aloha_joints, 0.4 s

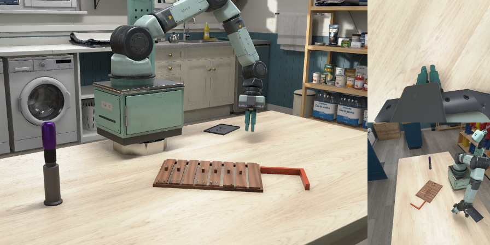R joints -86 58 -16 100 -8 37 134, 189 370 820, 25 -31 -92, -77 -63 0, 10. Camera 1345 -840 1243, -77 59 -24, 61 79 1
[-1.498, 1.018, -0.277, 1.745, -0.145, 0.651, 2.342, 0.11]

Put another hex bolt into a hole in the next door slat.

[-1.735, 1.125, -0.305, 1.567, -0.095, 0.959, 2.548, 0.11]
